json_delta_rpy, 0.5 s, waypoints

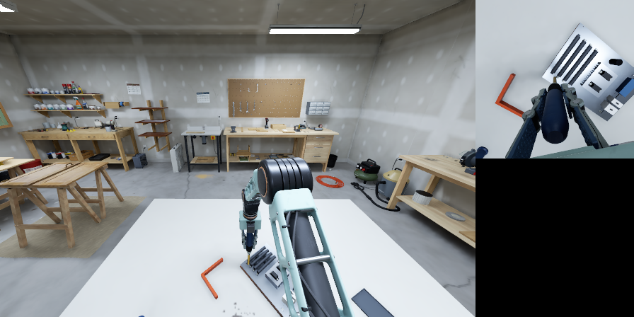R 572 80 179, 2 -1 -100, 0 -100 1, 29. Base. Camera 13 135 851, 93 0 -37, 0 -100 0

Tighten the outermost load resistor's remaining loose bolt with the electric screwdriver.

{"arm": {"position": {"x": -1.7, "y": 1.4, "z": -8.4}, "rotation": {"roll": 0.2, "pitch": 0.2, "yaw": 0.0}, "grip": 0.11}, "base": {"forward": 0.0, "left": -0.1, "turn_left": 0.0}}
